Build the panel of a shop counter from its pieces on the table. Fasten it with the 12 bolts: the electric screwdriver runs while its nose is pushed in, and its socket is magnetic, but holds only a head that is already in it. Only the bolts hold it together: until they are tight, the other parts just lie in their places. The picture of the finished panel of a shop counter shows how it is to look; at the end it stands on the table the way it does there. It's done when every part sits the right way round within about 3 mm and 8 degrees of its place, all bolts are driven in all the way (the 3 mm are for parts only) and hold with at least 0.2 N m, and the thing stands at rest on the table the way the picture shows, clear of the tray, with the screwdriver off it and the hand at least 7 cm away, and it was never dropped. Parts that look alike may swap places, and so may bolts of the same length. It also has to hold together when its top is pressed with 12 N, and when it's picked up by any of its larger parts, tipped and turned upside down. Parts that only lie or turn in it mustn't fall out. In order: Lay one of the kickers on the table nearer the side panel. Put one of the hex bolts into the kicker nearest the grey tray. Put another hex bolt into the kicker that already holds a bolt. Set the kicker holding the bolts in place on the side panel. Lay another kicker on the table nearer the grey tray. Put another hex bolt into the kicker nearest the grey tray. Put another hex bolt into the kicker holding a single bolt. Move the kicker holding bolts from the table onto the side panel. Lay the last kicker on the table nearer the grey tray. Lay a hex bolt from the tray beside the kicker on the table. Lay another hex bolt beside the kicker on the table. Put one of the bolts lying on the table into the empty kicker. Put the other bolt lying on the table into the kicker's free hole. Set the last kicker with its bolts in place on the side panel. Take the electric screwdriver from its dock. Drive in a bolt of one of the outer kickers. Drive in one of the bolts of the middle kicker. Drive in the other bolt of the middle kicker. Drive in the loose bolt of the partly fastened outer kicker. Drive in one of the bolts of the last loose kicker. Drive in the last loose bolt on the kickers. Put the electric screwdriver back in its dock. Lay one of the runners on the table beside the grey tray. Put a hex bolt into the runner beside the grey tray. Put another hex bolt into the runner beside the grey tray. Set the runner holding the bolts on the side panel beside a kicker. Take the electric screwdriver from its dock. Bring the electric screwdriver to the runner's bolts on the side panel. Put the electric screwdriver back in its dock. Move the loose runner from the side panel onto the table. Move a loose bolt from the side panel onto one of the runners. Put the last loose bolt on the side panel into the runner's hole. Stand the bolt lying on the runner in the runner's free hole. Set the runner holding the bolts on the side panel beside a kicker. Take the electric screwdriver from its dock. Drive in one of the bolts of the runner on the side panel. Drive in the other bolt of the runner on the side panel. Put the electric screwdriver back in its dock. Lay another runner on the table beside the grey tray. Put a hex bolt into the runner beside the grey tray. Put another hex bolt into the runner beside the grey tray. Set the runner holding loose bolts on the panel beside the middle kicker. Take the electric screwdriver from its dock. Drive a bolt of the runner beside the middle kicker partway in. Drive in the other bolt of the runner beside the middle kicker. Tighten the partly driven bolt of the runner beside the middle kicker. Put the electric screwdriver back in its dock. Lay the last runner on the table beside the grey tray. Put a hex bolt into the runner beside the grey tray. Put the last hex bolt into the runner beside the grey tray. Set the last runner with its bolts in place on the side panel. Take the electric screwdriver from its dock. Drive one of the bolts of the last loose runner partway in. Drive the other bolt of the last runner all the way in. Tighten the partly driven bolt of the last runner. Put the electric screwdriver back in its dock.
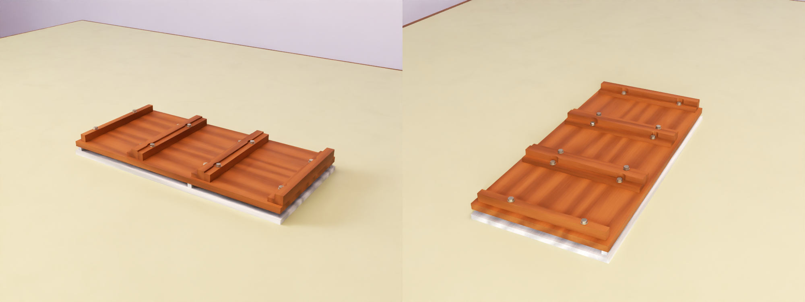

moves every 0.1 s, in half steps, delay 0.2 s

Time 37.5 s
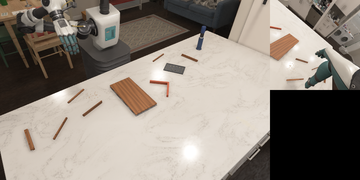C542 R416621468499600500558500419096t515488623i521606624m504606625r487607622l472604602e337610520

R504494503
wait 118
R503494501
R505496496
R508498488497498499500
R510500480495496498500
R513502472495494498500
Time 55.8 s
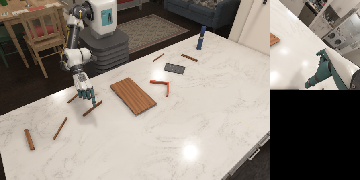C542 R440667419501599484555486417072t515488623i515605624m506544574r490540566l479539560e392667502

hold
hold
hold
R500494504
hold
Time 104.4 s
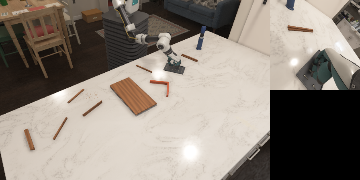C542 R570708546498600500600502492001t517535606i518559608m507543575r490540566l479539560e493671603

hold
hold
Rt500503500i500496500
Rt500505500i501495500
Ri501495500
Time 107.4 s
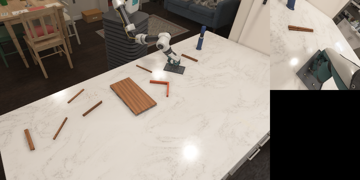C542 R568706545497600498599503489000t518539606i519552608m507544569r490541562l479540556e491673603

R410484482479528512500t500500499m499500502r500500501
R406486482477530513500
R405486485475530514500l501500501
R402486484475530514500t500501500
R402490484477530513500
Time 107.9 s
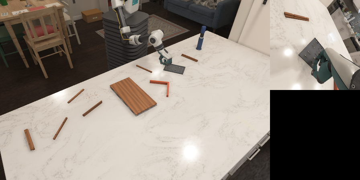C542 R545701540484597481593508465000t518539606i519552608m506543572r490541563l479539557e476680606

R403492481477530513500
R412490481479528512500
R422486483481524511500
R442486489485518509500
R462490494490512507500
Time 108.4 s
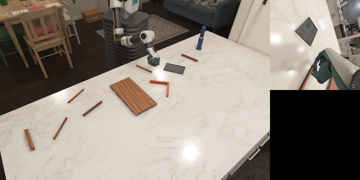C542 R523699535471591471582508443000t518539606i519552608m506543572r490541564l479539558e459682608

R481494498495508503500
hold
R499496503
hold
hold
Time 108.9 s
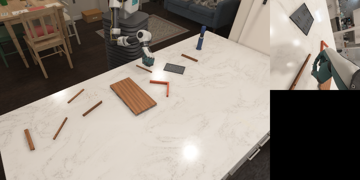C542 R516698533465588467577507436000t518539606i519552608m506543572r490541564l479539558e456682608

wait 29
R501498502496500502500
R502498504494498505500
R504502505489498510500
R506504504483498515500
R507508506475498518500
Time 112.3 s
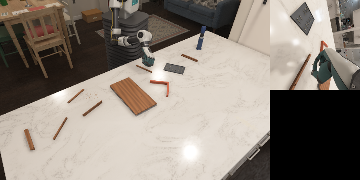C542 R516698533463586464577507437000t518539606i519552608m506543572r490541564l479539558e458683611

R509510505471496522500
R509512505468494526500
R509514505468494526500
R506514504469496523500
R505512502473496522500
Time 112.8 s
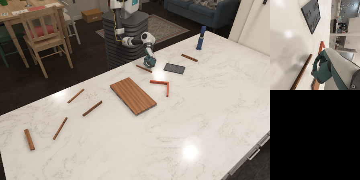C542 R518701533450566444578507438000t518539606i519552608m506543572r490541564l479539558e466687623

R505508502479498516500
R504504505485498511500
R503502505490498507500
hold
hold
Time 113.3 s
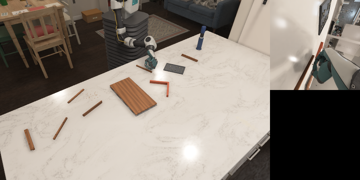C542 R519703533444549434579506438000t518539606i519552608m506543572r490541564l479539558e468689629

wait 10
R501496502
hold
hold
hold
R499496503
hold
hold
R498498501502500499500
R497500499501502497500
R498502501
R500502504
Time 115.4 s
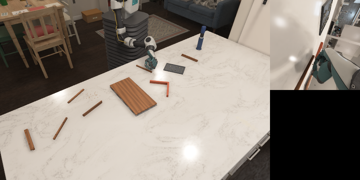C542 R519703533444549434579507439000t518539606i519552608m506543572r490541564l479539558e468689629

R500500504
hold
R499498498
R498498496
R499498498
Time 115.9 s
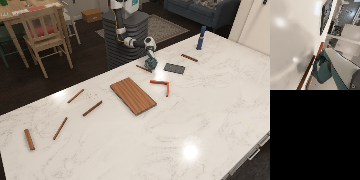C542 R519704533444550434578506438000t518539606i519552608m506543572r490541564l479539558e468689629

R500498500
R502498504
R501498506
hold
hold
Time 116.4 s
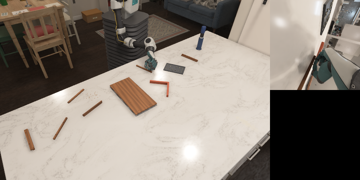C542 R519704532444550434578506438000t518539606i519552608m506543572r490541564l479539558e468689629

R498498501
hold
hold
hold
hold
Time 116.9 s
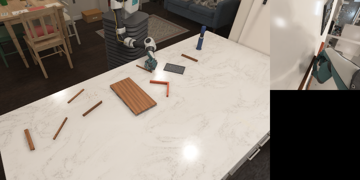C542 R519705532444550434578506438000t518539606i519552608m506543572r490541564l479539558e467689629

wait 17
Ri500499500
Rt500498500i500502500
Rt500495500i500504500
Ri499505500
Rt500498500i499504500
Ri499503500
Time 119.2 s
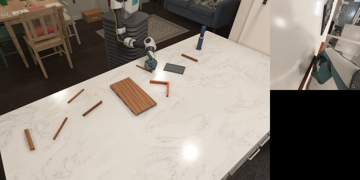C542 R519705532444550434578506438000t518536606i519555608m506543572r490541564l479539558e467689629

Ri500502500
R501496502i500502500m500500501r500500501l500500501
R502494504m500500502r500500502
R504488505t500499500
R506482508l500500501
R509474509502500499500
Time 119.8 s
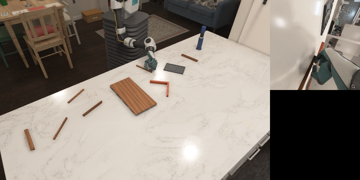C542 R519705532444550434578506438001t518535606i519559608m506543573r490541565l479539559e468689629

R511470510504498498500
R517468508508498494500t500501500i500499500r500499501
R522474505515498489500
R525480502521500484500
R529488500526500479500
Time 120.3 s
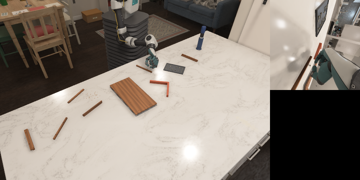C542 R522699534446554435579506439001t518535606i519559608m506543574r490540566l479539559e472688628

R531494501528498476500
R533496500530498475500
R533496500530498475500
R533498500530498475500
R534500502531498477500
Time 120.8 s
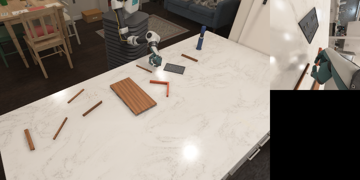C542 R530699534458576450581505441000t518536606i519559608m506543574r490540566l479539559e476685620

R534498502529498478500
R534496502530498475500
R534498502530498475500
R535498499530498475500
R535500499530498475500
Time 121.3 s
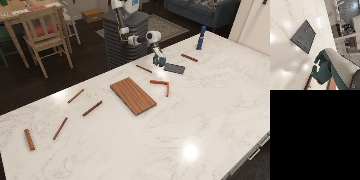C542 R539700535476593472583504444000t518536606i519559608m506543574r490540566l479539559e477681610

R532498498528498476500
R526498499526498479500
R520498500520498482500
R513498500514500487500
R505498502509500491500
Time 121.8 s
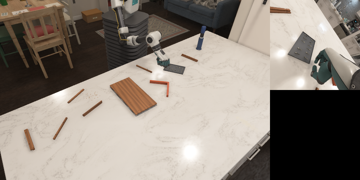C542 R548701535495600495584502446000t518536606i519559608m506543574r490540566l479539559e475677602

hold
hold
hold
R501496502
hold
hold
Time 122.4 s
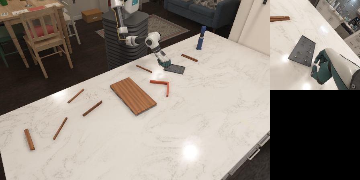C542 R549701535500600501584500446000t518536606i519559608m506543574r490540566l479539559e474676600

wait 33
R504496505
R511498506
R525500511
R536504512497498499500
R543504516
R543506516496498497500
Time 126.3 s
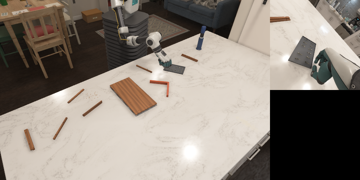C542 R553702536500600501584500446000t518536606i519559608m506543574r490540566l479539559e479677602

R545506516
R545506516
R545506516499500498500
R544504515498498496500
R543506516496498497500
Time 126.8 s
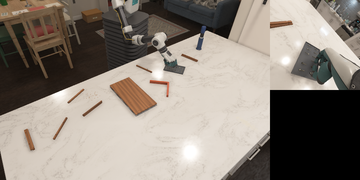C542 R564704540501600499585498447000t518536606i519559608m506543574r490540566l479539559e489676607

R540504515
R535508514499500498500
R527510510499500498500
R516512506
R506510504
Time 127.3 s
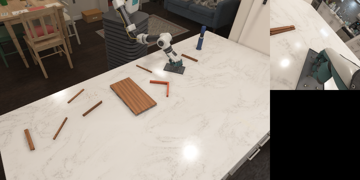C542 R574707543503600498585496448000t518536606i519559608m506543574r490540566l479539559e496674610

R502506504
hold
hold
Rt500502500i500496500
R499498503t500503500i500495500
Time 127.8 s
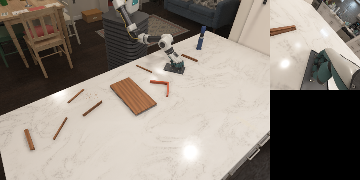C542 R575709543504600498585496448000t518536606i519559608m506543574r490540566l479539559e497674611

Rt500503500i500495500
Rt500503500i501495500
Rt500503500
Rt500503500
Rt500500499i500499499r500500499
